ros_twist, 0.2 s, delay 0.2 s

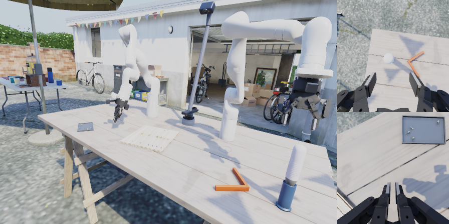R 477 -276 79, 28 -18 -94, -48 -88 2, 10. L 460 672 297, 34 5 -94, 14 -99 0, 71. Camera 1170 656 466, -78 -57 -27, -60 80 6

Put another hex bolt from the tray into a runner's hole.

right_twist: {linear: {x: 0.066, y: -0.081, z: 0.006}, angular: {x: 0.04, y: 0.24, z: 0.04}}
right_gripper: {position: 0.010}
left_twist: {linear: {x: 0.000, y: 0.000, z: 0.000}, angular: {x: 0.00, y: 0.00, z: 0.00}}
left_gripper: {position: 0.071}
